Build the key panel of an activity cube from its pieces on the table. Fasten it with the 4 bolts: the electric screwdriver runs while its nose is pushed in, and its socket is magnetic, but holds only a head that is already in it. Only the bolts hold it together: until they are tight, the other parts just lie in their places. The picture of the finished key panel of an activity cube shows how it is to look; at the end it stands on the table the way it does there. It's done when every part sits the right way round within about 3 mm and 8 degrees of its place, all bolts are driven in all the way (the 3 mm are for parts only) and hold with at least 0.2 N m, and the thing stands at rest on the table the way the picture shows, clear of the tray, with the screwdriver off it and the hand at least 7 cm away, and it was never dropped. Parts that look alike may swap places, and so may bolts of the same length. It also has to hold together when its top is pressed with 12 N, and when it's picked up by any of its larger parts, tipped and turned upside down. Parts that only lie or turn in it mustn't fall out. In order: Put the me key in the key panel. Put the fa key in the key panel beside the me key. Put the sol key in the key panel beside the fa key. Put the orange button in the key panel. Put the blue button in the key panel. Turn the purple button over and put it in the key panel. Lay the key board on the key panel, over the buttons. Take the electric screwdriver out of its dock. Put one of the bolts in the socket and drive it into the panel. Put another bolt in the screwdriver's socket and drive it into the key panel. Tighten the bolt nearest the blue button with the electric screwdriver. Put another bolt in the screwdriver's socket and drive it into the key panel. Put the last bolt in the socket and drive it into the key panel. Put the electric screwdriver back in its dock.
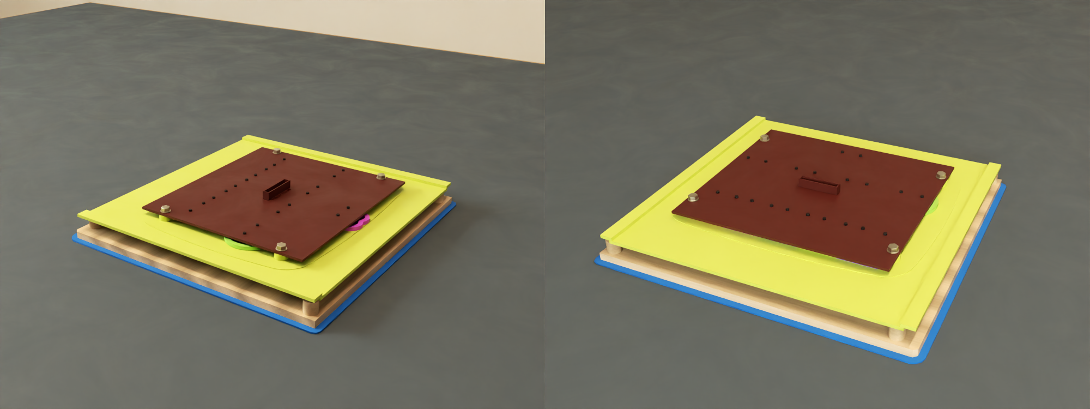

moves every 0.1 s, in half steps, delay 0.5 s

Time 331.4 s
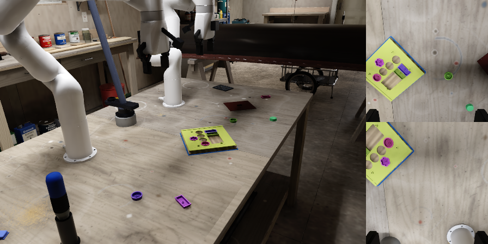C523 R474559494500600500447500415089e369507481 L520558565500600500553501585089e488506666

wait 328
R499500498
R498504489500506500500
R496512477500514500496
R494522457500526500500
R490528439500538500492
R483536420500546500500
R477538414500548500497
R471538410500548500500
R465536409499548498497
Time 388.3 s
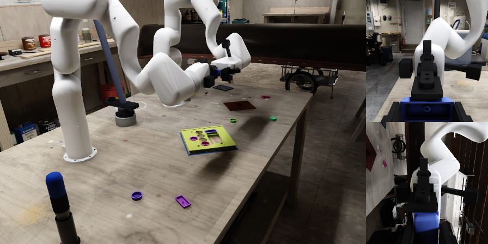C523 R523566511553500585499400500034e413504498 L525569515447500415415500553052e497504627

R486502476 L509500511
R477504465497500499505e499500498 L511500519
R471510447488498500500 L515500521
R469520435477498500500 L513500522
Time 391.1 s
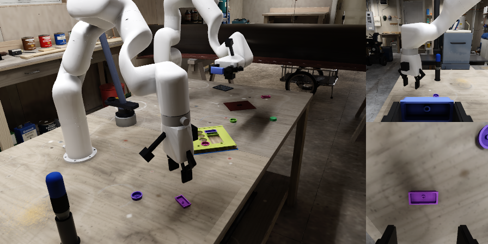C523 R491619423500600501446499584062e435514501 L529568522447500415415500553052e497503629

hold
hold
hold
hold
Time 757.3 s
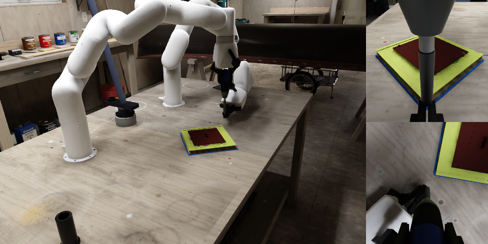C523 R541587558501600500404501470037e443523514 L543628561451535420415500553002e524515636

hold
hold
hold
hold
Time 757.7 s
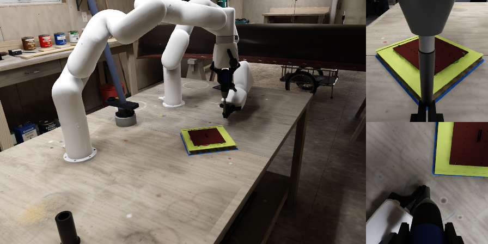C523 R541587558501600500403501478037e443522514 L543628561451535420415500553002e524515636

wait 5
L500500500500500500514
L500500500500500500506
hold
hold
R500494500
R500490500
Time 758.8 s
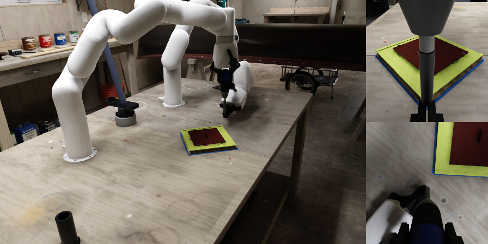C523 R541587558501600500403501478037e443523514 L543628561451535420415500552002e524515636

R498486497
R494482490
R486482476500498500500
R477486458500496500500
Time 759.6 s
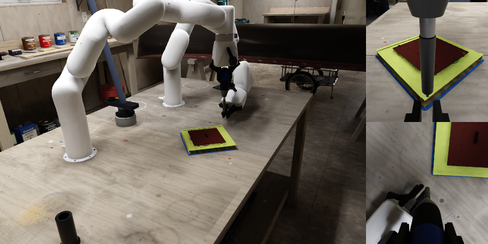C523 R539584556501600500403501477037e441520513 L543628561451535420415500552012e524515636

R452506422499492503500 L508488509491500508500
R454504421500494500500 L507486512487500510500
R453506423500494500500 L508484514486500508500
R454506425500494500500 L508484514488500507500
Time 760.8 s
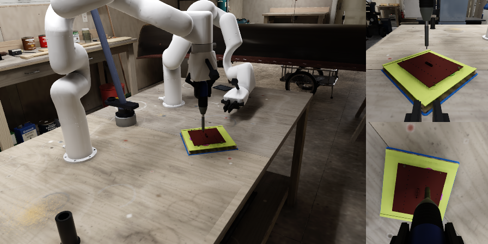C523 R512588510501600500407501463037e408502501 L546623566448518416415500552012e529519640

R500508500
hold
R500500500
hold
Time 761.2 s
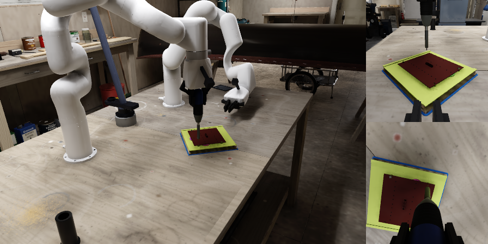C523 R508593504500600500408500462037e406502501 L546623566448518416415500552012e529519640

hold
hold
hold
hold
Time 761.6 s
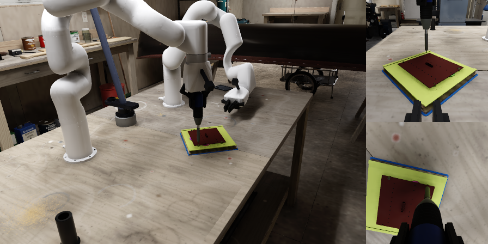C523 R508595504500600500408500461037e407502501 L546623566448518416415500552012e529519640

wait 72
R500502500
R500504500
R500506500
R501504502
R501504502
R500502500
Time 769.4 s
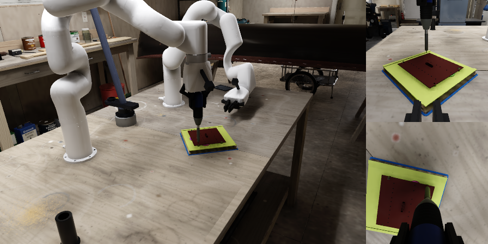C523 R508595504500600500408500461037e407502501 L546623566448518416415500552012e529519640

R500500500
hold
hold
hold
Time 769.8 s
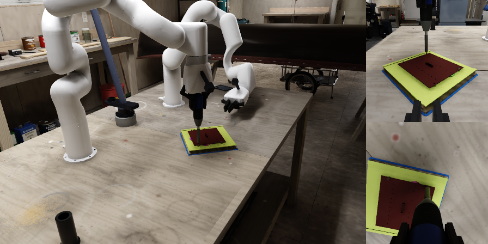C523 R508596504500600500408500461037e407502501 L546623566448518416415500552012e529519640

hold
hold
hold
hold
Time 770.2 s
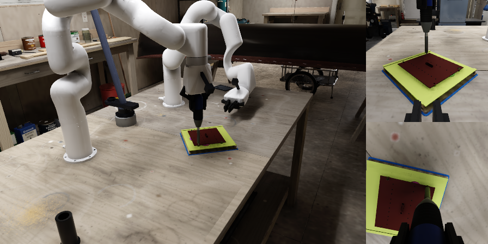C523 R508597504500600500408500461037e407502501 L546623566448518416415500552012e529519640

hold
R500500500
hold
R500502500
R499502498
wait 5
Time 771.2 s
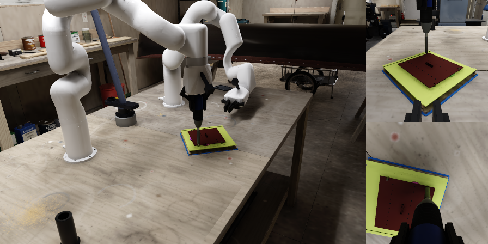C523 R508598504500600500408500461037e407502500 L546623566448518416415500552012e529519640

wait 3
R500500500 L494500494
R500502500 L487502482502500499500
R500504500 L475502461505500497500
R500508500 L464504442509500495500
R500510500 L456504429509500495500
R500510500 L454504425510500494500
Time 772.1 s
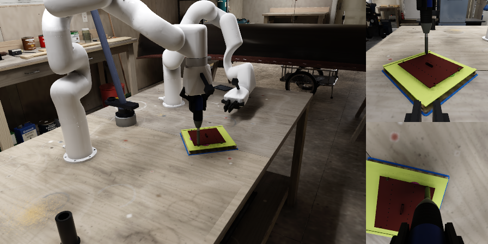C523 R508598504500600501408500461037e407502500 L546623565449518416415500552012e529519640

R500510500 L452504422510500494500
L452504422510500494500
L450506423512498493500
L453504423511498491500
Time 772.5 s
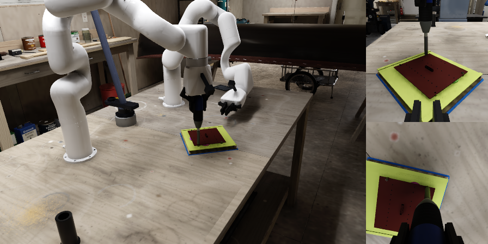C523 R509598504500600500408500461037e408502500 L539624554449523417415500553012e526517635

L452504422509500492500e487498470
L454504421509500492500
L453506423510498494500
L455508431510498494500
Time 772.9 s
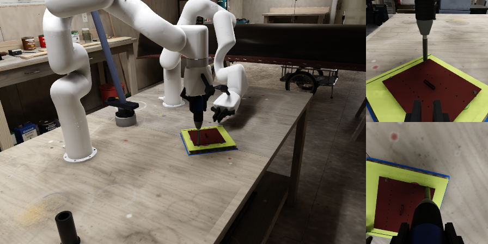C523 R509598504499600500408500461037e408502500 L528625537450531420415499553012e522515628

L464514447509498495500
L481520467504498495500
L491524484
L496518493502500499500
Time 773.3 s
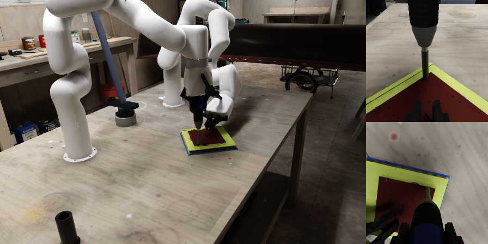C523 R509598504499600500408500461037e408502500 L518626521451539422415500553012e520515621

L501512497
L500508500
hold
hold
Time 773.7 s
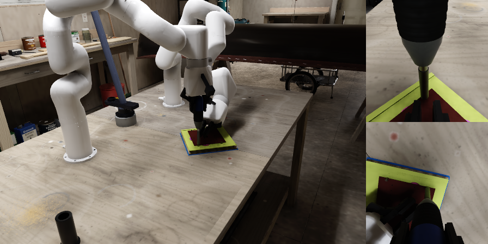C523 R509598504500600500408500461037e408502500 L513630513453543423415500553012e521518615

hold
hold
hold
hold
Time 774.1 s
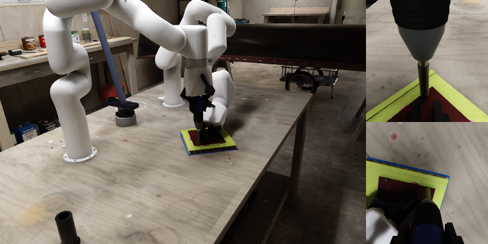C523 R509598504500600500408500461037e408502500 L513631513453544424415500553012e522519614

R498508501
R498510501
hold
R500512500
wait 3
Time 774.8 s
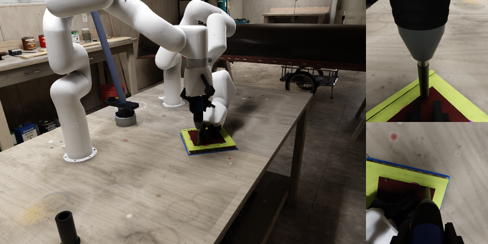C523 R509599504500600500408500461037e408502500 L513631513453544424415500553012e522519614

hold
hold
hold
R498508501
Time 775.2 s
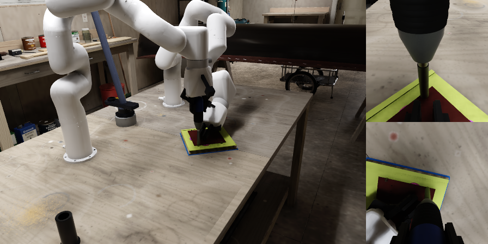C523 R509599504499600500408500461037e409502500 L513631513453544424415500553012e522519614

hold
hold
hold
hold
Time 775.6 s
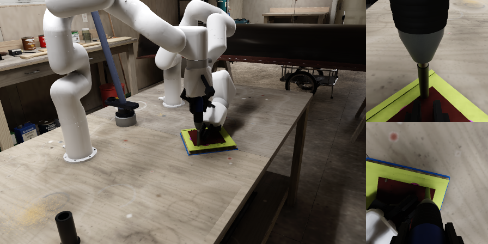C523 R509599504499600500408500461037e409502500 L513631513453544424415500553012e522519614

hold
hold
hold
hold
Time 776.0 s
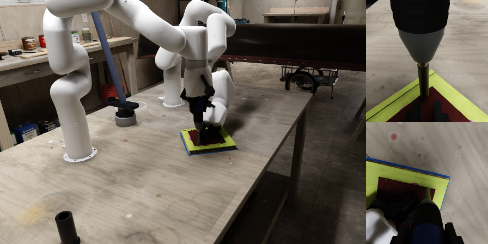C523 R509599504500600500408500461037e408502500 L513631513453544424415500553012e522519614

hold
R498506501
R498500501
R498492501
R500486500
R500472500
R502458499
R502464499
R498482501
R500488500
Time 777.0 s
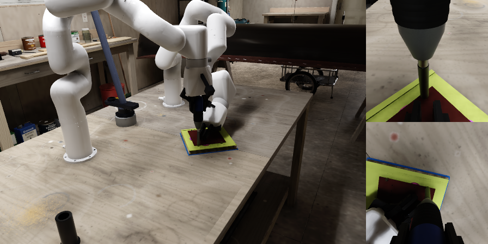C523 R508598504500600500408500461037e407502500 L513631513453544424415500553012e522519614

hold
hold
hold
hold
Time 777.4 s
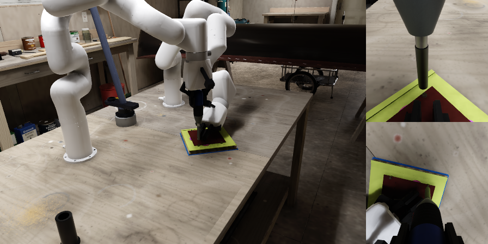C523 R508592504500600500408500461037e406502501 L513631513453544424415500553012e522519614

hold
hold
hold
hold
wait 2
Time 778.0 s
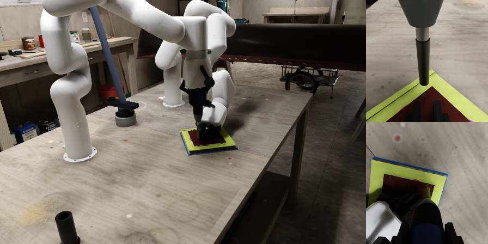C523 R508591504500600500408500461037e406502501 L513631513453544424415500553012e522519614

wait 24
L500500500
L500496500
L500490500
L502482503501498502500
R501496502 L503478512506494506500
R504492507500494500500 L506480529515488514500
R506484515500484500500 L508484546522484522500
R512472528500472500500 L516490563531476528500
R518462536500462500500 L515498573534472534500
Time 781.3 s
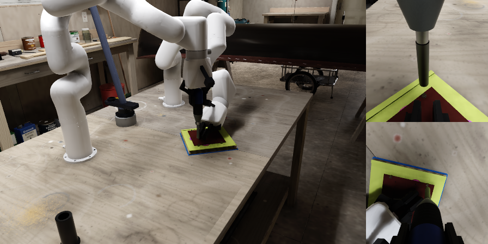C523 R508591504500600500408500461037e406502501 L513630513453544424415499552012e521518615

R519458540500456500500 L516500579537468536500
R518462538500460500500 L517502580537466536500
R514470529500470500500 L516498574535466535500
R510482517500480500500 L519500579536464537500
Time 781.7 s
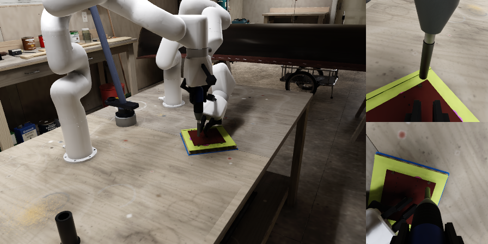C523 R510589507500600500413500451037e406502501 L515626522455549425411479539012e513512620

R504492507 L517498576535464535500
L517500576535464533500
L520500574535462533500
L524500569533462532500
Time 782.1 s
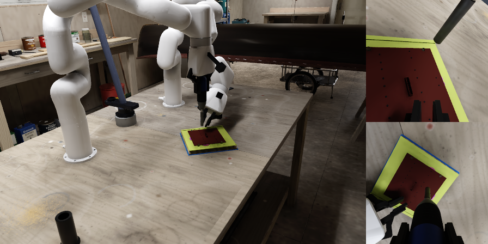C523 R513581515500600500430500428037e409502502 L518626539460557429414449507012e503506626

L531498561533460532500
L537498550532458530500
L542498545531456528500
L549500543531456528500
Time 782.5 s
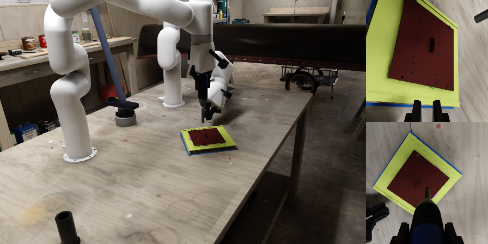C523 R514580516500600500433500426037e409503502 L522626555464565434433432470012e492502631

L553500543530456527500
L556500548530454527500
L558500556530452527500
L560500562529452525500
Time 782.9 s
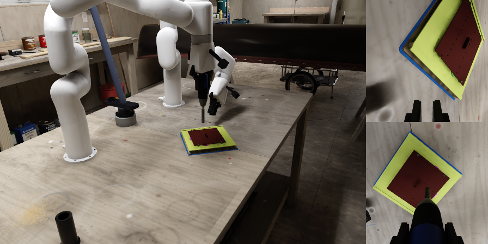C523 R514580516500600500433500426037e409503502 L531626568469573440469432434012e487501633

L558500568528452523500
L559500577528448523500
L552500581524450521500
L552498588523450519500
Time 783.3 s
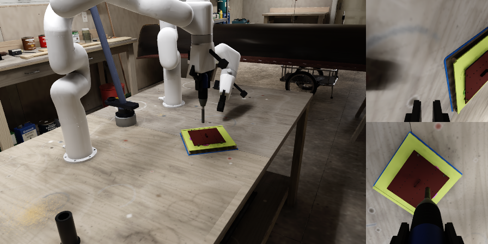C523 R514580516500600500433500426037e409503502 L541626578473579445502443418012e489501635

L546498591523452519500
L542498591522452517500
L533500592519454517500
L531500593518454515500
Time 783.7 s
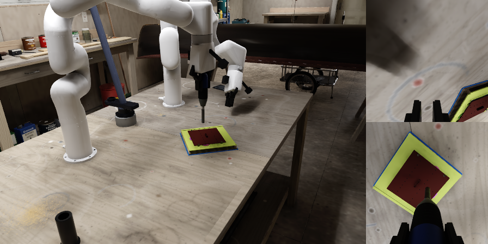C523 R514580516500600500433500426037e409503502 L553626594478585451542463417012e491501637

L523502595520454514500
L517500597519452512500
L510498601516452511500
L503498600516452511500
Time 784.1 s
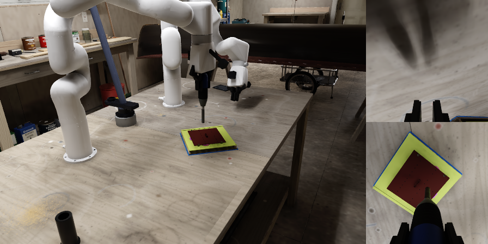C523 R514580516500600500433500426037e409503502 L563625614483589457573482434012e492502639

L497498601516448511500
L492498602518446510500
L486500599516446511500
L483500593515446510500
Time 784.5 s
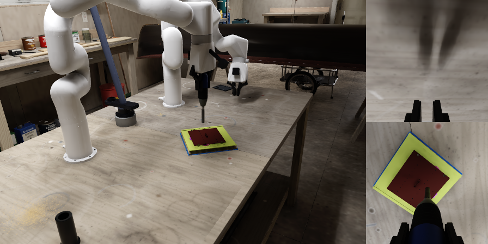C523 R514580516500600500433500426037e409503502 L566625635488592464593497462012e493502642

L478498594516442507500
L475498584516442507500
L473498581513440506500
L471500573512440505500
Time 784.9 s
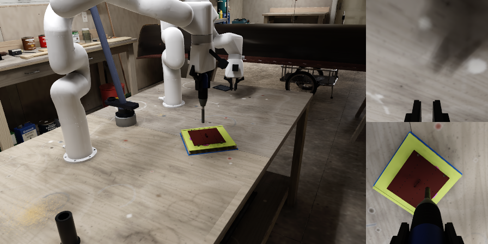C523 R514580516500600500433500426037e409503502 L565625656493595471600508501012e491501644

L470500568511440503500
L472500563511440503500
L474500559510440501500
L479498559510442501500
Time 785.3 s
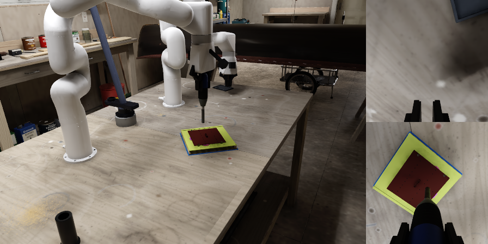C523 R514580516500600500433500426037e409503502 L560625675499598479589511545012e488501645

L485496562509440499500
L495498563508442498500
L502500571507442496500
L509502567506448494500
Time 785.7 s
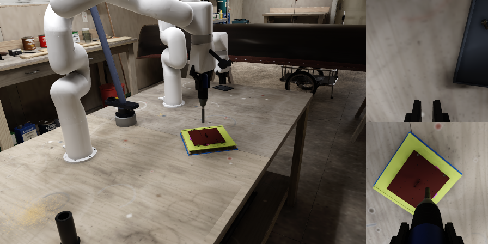C523 R514580516500600500433500426037e409503502 L554625689505599487560508579012e484501645

L510506552504458495500
L509510534503474498500
L507508519502486499500
L502508508
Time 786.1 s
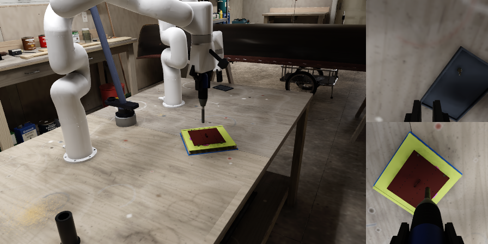C523 R514580516500600500433500426037e409503502 L552624703510599495521503598012e486501647

hold
hold
hold
hold
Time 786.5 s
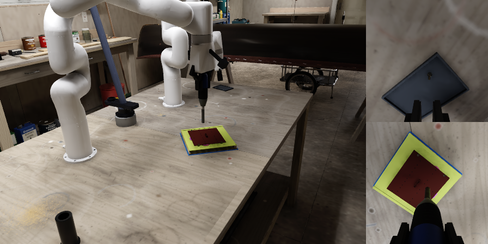C523 R514580516500600500433500426037e409503502 L554626711512599500499501600012e490502650

L500500500
hold
hold
hold
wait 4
